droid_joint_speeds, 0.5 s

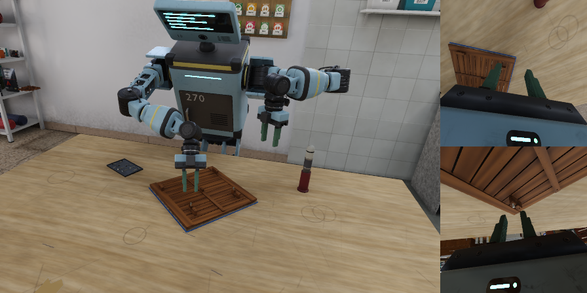R joints 100 2 -97 80 -135 65 -110, 577 93 91, 53 19 -82, -34 94 0, 28. L joints 136 72 -106 123 -82 90 -170, 401 339 244, 1 0 -100, 65 76 0, 50. Torso joints 431. Base. Camera 1386 384 646, -89 -21 -41, -25 97 4

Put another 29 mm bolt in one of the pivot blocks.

[0.04, 0.30, 0.10, 0.25, 0.59, 0.38, -0.07, 0.74, 0.00, 0.00, 0.00, 0.00, 0.00, 0.00, 0.00, 0.55, 0.000, 0.000, 0.000, 0.000]
